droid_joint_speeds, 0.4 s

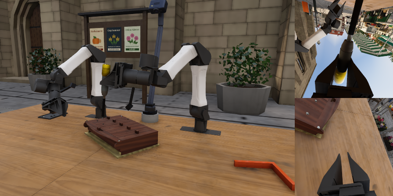R joints -29 -2 130 36 46 63, 365 -302 99, 52 51 -69, 83 -9 55, 21. L joints 33 4 122 -45 42 5, 372 -63 259, 13 -99 10, 99 14 3, 29. Camera 1119 433 368, -91 -37 -19, -38 93 1

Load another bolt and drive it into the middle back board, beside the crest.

[-0.33, 0.06, -0.20, 0.22, 0.45, -1.21, 0.72, -0.10, -0.06, 0.09, 0.15, -0.33, -0.16, 0.68]
